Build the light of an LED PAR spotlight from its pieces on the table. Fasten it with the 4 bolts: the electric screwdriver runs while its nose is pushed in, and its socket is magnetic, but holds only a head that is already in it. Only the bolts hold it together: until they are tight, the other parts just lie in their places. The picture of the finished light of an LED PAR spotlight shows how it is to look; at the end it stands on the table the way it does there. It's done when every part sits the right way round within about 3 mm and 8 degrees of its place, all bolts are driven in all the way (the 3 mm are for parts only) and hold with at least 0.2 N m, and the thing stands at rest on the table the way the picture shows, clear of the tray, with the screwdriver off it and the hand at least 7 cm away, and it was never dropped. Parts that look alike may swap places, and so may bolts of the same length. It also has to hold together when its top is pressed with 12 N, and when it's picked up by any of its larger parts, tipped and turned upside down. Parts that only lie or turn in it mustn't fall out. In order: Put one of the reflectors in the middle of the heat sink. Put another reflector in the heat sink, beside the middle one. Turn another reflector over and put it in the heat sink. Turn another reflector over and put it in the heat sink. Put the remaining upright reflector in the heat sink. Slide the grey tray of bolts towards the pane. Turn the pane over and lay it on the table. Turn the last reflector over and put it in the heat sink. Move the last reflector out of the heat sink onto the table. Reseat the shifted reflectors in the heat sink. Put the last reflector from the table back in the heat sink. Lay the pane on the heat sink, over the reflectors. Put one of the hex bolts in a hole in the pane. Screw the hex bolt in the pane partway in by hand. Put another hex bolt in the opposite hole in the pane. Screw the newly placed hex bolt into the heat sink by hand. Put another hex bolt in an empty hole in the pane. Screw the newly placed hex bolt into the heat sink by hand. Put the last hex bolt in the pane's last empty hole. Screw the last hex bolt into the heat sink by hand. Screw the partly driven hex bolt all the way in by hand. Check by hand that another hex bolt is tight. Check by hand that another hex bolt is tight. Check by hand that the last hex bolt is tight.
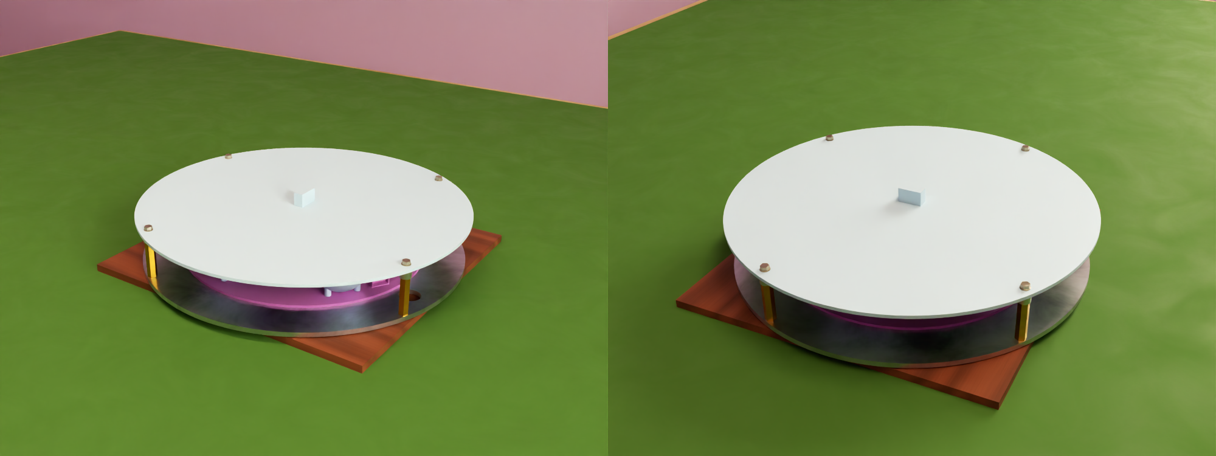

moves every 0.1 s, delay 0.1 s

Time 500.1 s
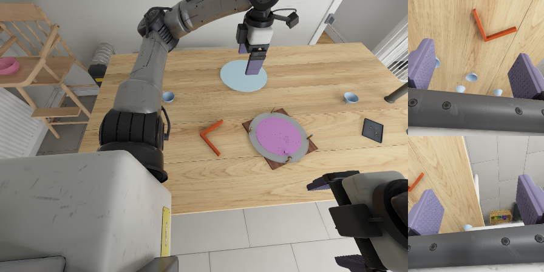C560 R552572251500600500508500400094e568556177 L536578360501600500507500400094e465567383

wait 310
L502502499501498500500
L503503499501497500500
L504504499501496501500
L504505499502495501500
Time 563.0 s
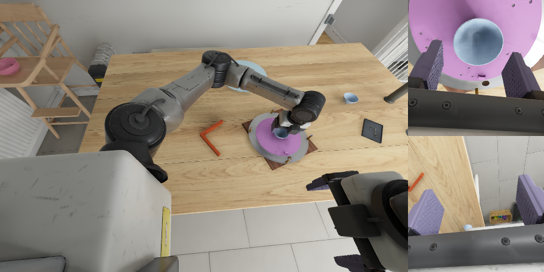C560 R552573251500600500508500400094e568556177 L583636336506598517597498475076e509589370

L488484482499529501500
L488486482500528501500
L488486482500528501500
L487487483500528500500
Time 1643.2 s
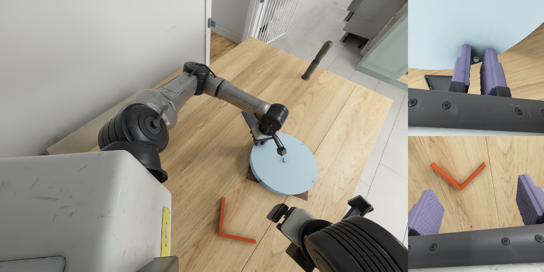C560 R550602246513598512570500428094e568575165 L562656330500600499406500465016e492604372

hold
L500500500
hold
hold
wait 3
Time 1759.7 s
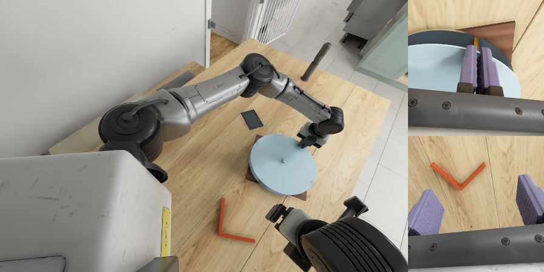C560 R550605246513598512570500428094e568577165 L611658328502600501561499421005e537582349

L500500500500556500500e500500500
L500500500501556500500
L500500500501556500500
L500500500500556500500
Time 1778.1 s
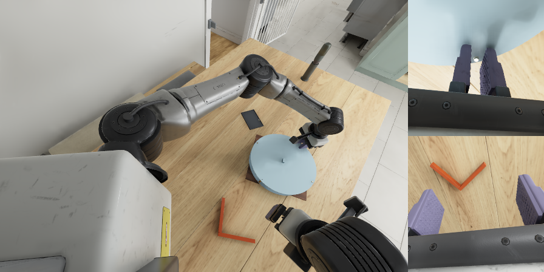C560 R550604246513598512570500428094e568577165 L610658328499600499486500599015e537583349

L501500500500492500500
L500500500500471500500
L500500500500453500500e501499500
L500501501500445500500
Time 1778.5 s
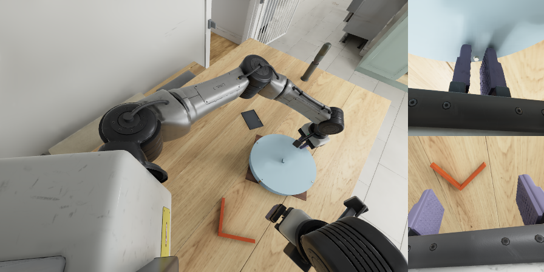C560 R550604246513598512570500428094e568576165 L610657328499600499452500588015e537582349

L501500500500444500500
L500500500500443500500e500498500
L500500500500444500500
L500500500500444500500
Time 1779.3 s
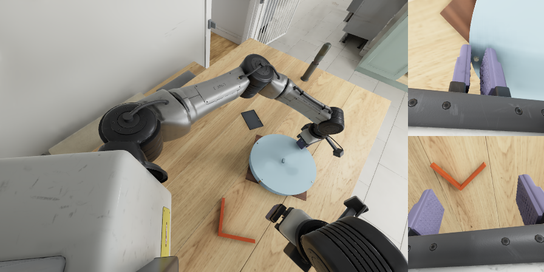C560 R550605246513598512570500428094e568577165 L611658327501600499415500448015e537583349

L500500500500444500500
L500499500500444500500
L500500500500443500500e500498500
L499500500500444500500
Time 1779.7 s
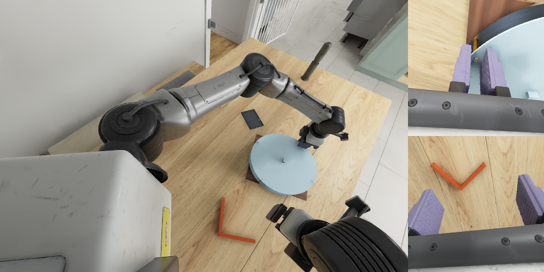C560 R550603246513598512570500428094e568576165 L611657328501600500478500402015e537581349

L500500500500444500500
L500499501500444500500e500498500
L500500500500443500500
L501499500500444499500
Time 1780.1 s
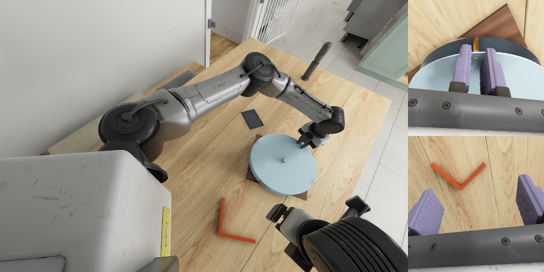C560 R550604246513598512570500428094e568576165 L611657328501600501556500417015e538581349

L500500500500444500500e500498500
L499500500500444500500
L500500500500444500500
L500500500500443500500e500498500
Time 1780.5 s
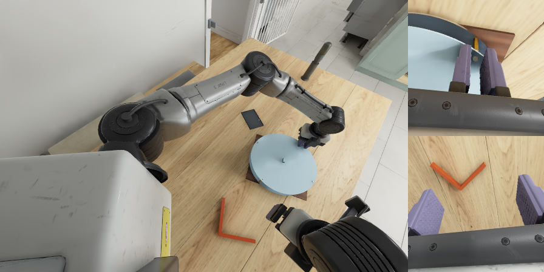C560 R550604246513598512570500428094e568576165 L611657328500600501598500482015e537580349

L500500500500443500500
L500499500500444500500
L500501500500452500500
L500501500500473500500
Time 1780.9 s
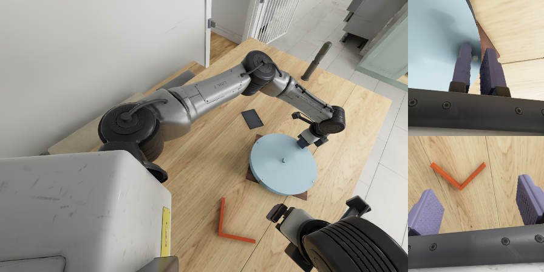C560 R550603246513598512570500428094e568576165 L610656329499600501583500556015e538580349

L500500500500491500500e501497499
hold
hold
hold
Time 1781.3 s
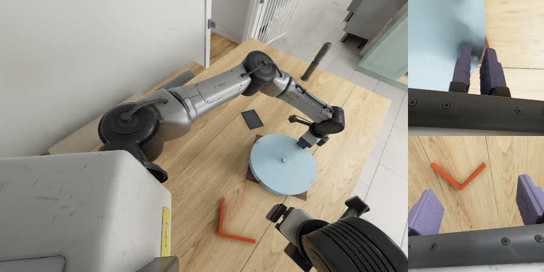C560 R550604246513598512570500428094e568576165 L611657329499600501578500562015e538580349

hold
hold
L500500500
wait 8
L500500500500500500485
hold
hold
hold
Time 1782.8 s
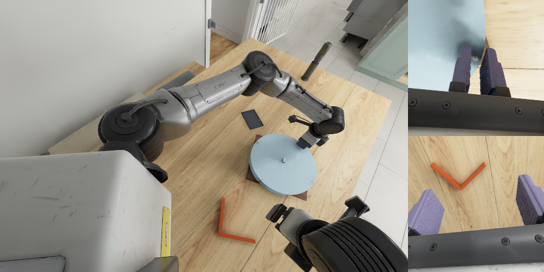C560 R550604246513598512570500428094e568576165 L610657329499600501578500562014e538580349

hold
hold
hold
hold
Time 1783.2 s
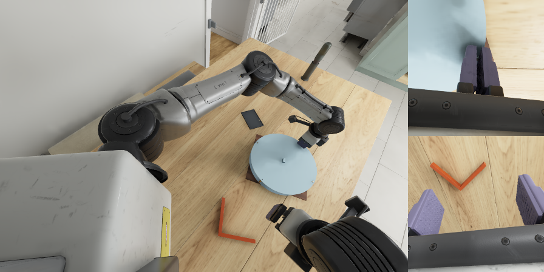C560 R550604246513598512570500428094e568576165 L610657328499600501578500562005e538580349

L500500500500508500500
L500500500500529500500
L500500500500547500500
L500500500500555500500e500500500
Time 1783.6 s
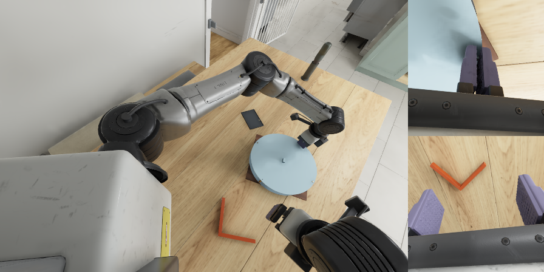C560 R550604246513598512570500428094e568576165 L611657329499600501595500530004e538580349

L500500500500556500500
L501500500500556500500
L501500500500556500500e500500500
L501500500500557500500
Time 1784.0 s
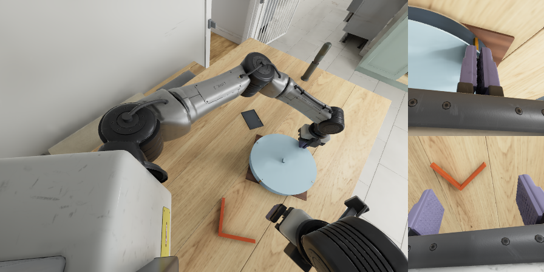C560 R550604246513598512570500428094e568576165 L611657328501600501588500452004e538580349

L501500500500557500500
L501500500500556500500e500500500
L501500499500556499500
L501500499500556499500
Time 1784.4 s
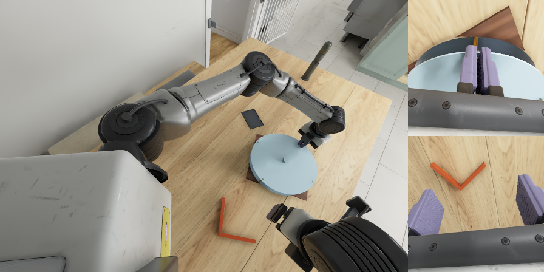C560 R550603246513598512570500428094e568576165 L611656328501600500526500403004e537580349

L501500499500556500500e500500499
L500500500500556500500
L500500500500556500500
L501500500500556500500e500500500
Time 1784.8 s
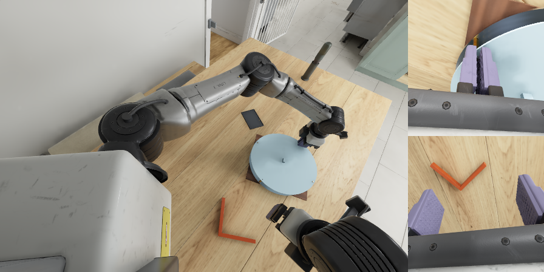C560 R550604246513598512570500428094e568576165 L611657327502600499448500414004e537581349

L501500499500556500500
L501500499500556500500
L500500499500556500500e499500500
L500500499499556500500
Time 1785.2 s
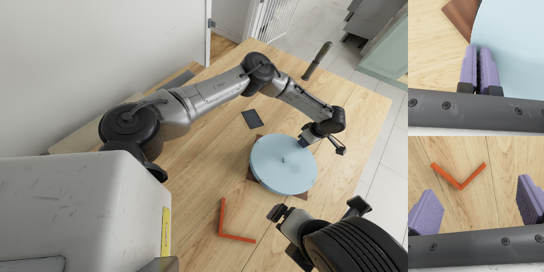C560 R550603246513598512570500428094e568576165 L611656327500600499403500477004e537581349

L500500499499557500500
L500500499500556500500e500500500
L500500499500556500500
L500500499499556500500
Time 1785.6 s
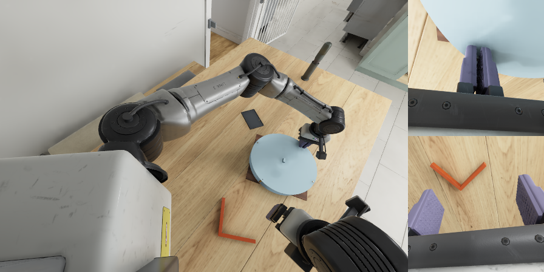C560 R550603246513598512570500428094e568576165 L610657327499600499416500555004e537582349

L500500499499556500500e500500500
L500500499500556500500
L500500500500548500515
L500500500499527500511
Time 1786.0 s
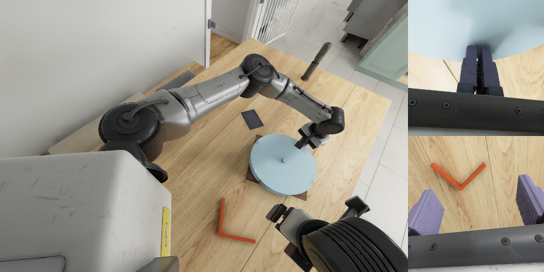C560 R550604246513598512570500428094e568576165 L610657328499600500478500598004e537582349

hold
L500500500500501500500
hold
L500500500
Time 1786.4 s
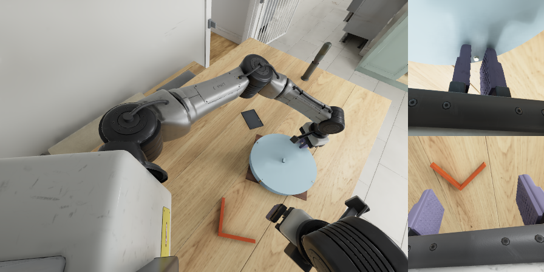C560 R550604246513598512570500428094e568576165 L610657328499600499486501599015e537583349

L500500500500491500500
L501500500500471500500e501497499
L500500500500453500500
L500500500500445500500
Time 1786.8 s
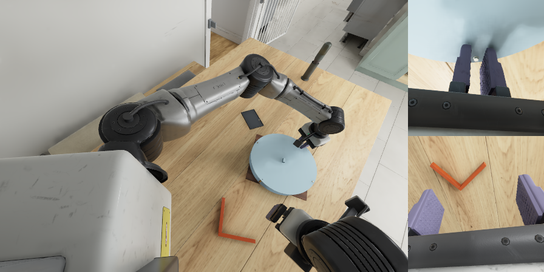C560 R550604246513598512570500428094e568576165 L610657328499600499451501587015e537582349

L499500500500444500500e500499500
L500500500500444500500
L501499500500444500500
L500501500500444500500e501499500
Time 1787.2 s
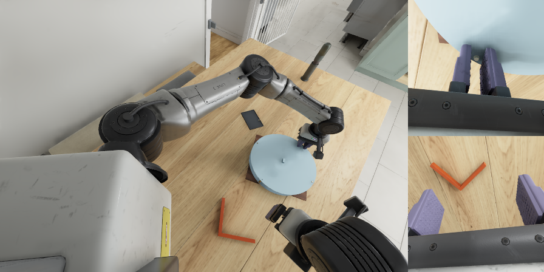C560 R550605246513598512570500428094e568577165 L611658327500600498403501526015e537583349

L500500500500444500500
L500499500500444500500
L500500500500444500500e501499500
L499501499500444500500
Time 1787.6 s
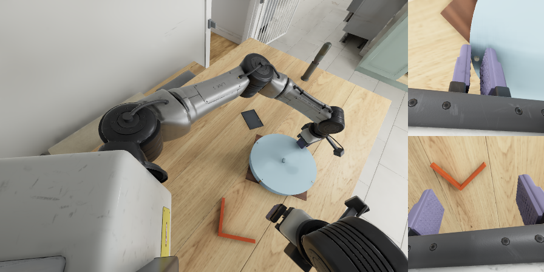C560 R550604246513598512570500428094e568576165 L611657327501600498415500448015e537581349

L500500499500444500500
L500499500500444500500e501498500
L500500501500444500500
L500500500500444500500
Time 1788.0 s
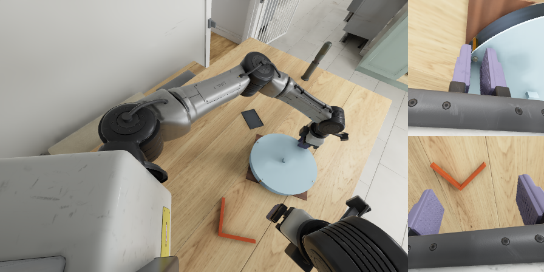C560 R550603246513598512570500428094e568576165 L611656327502600500478500402015e537580349

L500500500500444500500e501499499
L500500500500444500500
L501500500500444500500
L500501500500444500500e501499499
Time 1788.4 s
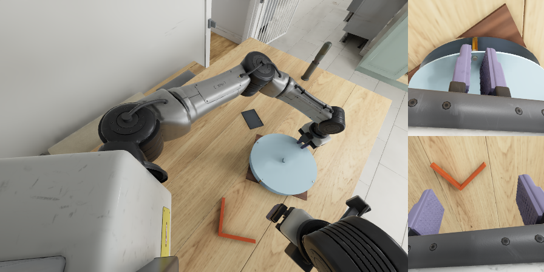C560 R550603246513598512570500428094e568576165 L611657328501600501555500417015e537581349

L500500499500444500500
L500499500500444500500
L500500500500444500500e500498500
L500500501500444499500
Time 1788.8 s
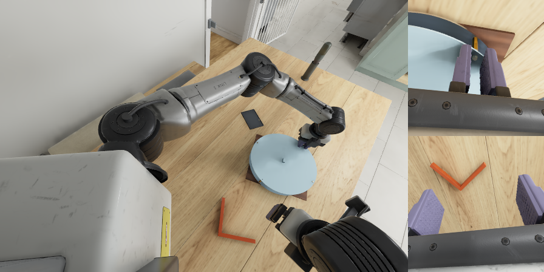C560 R550603246513598512570500428094e568576165 L611657328500600501598500482015e538580349

L500499500500444499500
L499500501500444500500e500498500
L500501500500452500500
L501500500500473500500
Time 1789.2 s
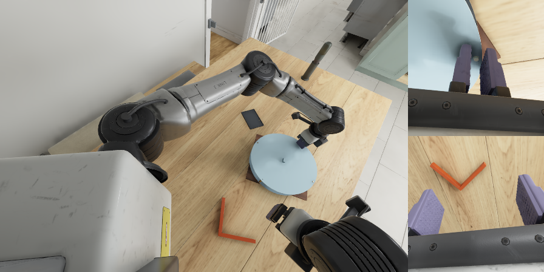C560 R550604246513598512570500428094e568576165 L611657328500600501584500555015e538580349

hold
L499500500500499500500
hold
hold
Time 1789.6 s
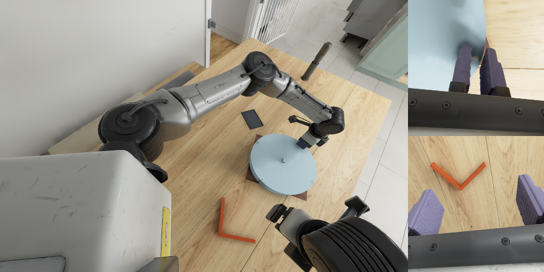C560 R550604246513598512570500428094e568576165 L610657328499600501579500561015e538580349

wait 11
L500500500500500500484
hold
hold
hold
hold
hold
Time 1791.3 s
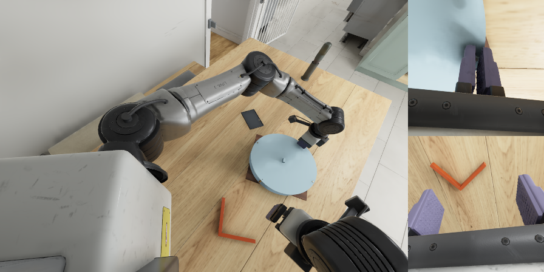C560 R550604246513598512570500428094e568576165 L610657328499600501579500561005e538580349

L500500500500504500500
L500500500500522500500
L500500500500542500500e500500500
L500500500500554500500
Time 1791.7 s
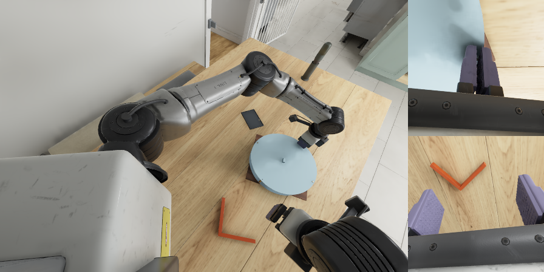C560 R550604246513598512570500428094e568576165 L611657328500600501590500544005e538580349

L501500500500556500500
L501500500500556500500e500500500
L501500500500556500500
L501500500500556500500
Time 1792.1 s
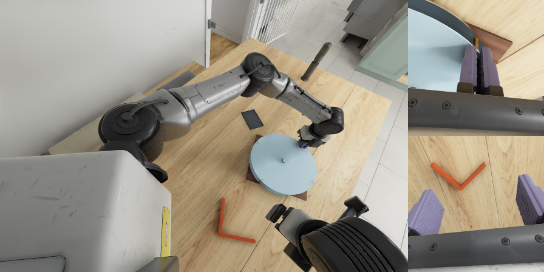C560 R550604246513598512570500428094e568576165 L611657328501600501594500466005e538580349

L501500500500556500500e500501500
L501500500500557500500
L500500500500557500500
L500500500500556500500e500500500
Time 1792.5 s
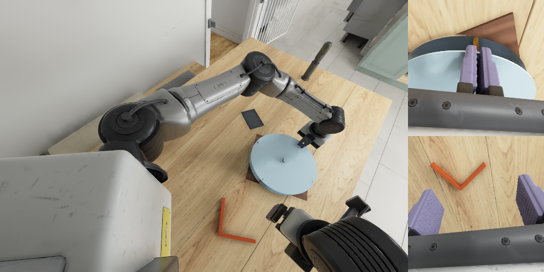C560 R550603246513598512570500428094e568576165 L611657328501600500541500409005e537581349

L500500500500556500500
L501500500500556500500
L501500500500557500500e500500500
L501500500500556500500
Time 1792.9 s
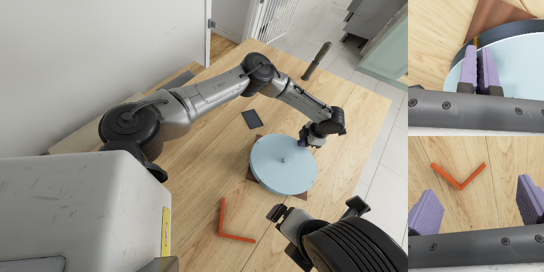C560 R550603246513598512570500428094e568576165 L611657328501600499462500407005e537581349

L501500500500556499500
L501500500499556499500e500499500
L501500499500557500500
L500500499500556500500
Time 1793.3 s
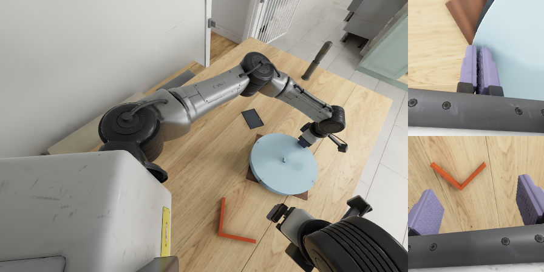C560 R550603246513598512570500428094e568576165 L611657327501600498407500463005e537581349

L500500499500556500500
L500500500500556500500e500499500
L500499500500556500500
L500499500500557500500
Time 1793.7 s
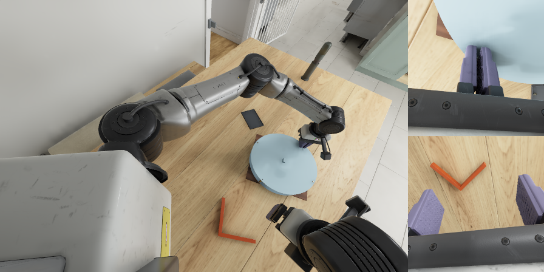C560 R550603246513598512570500428094e568576165 L610657328500600499409500541004e537581349

L500500499500557500500e500500500
L500500499499556500500
L500500500499552500515
L500500500500534500511
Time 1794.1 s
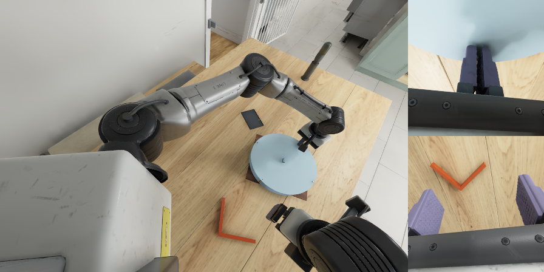C560 R550603246513598512570500428094e568576165 L610657328499600499466501594004e537582349

hold
L500500500500502500500
hold
hold
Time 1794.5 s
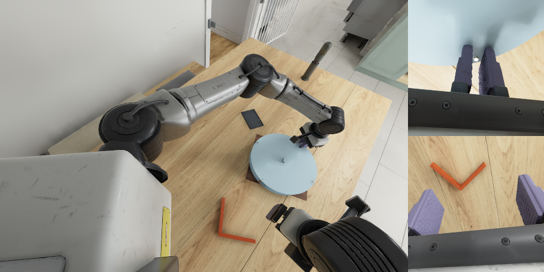C560 R550603246513598512570500428094e568576165 L610657328499600499486501599015e537582349

L500500500500496500500
L500500500500478500500e501497500
L500500500500458500500
L500499500500446500500
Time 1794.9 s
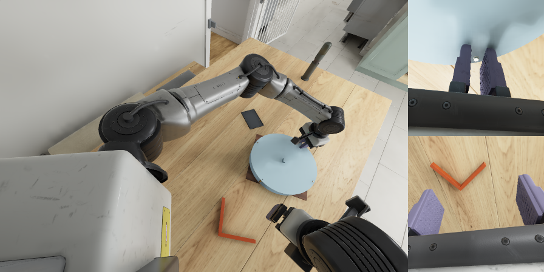C560 R550603246513598512570500428094e568576165 L610656328499600499466501594016e537581349

L500500500500444500500e500499499
L500501500500444500500
L501500500500444500500
L500500499500444500500e501499499
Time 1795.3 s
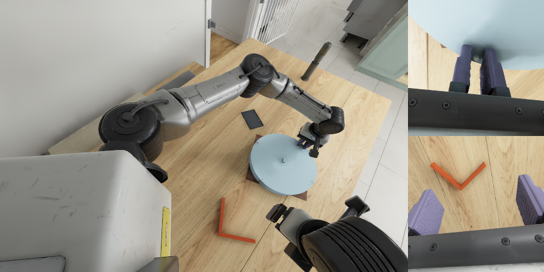C560 R550604246513598512570500428094e568577165 L610658327500600498409501542016e537583349

L500499499500444500500
L501499500500443500500
L500501500500443500500e501499500
L499500500500444500500
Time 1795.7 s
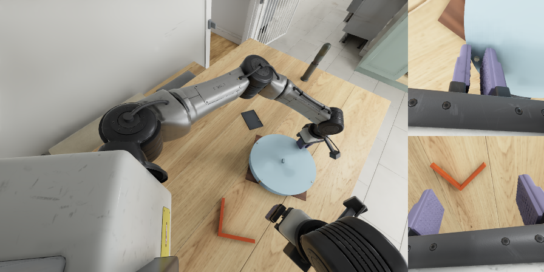C560 R550605246513598512570500428094e568577165 L611658327501600498407500463016e537583349

L500499500500445500500
L500499500500444500500e500498500
L500501500500444500500
L500500500500444500500
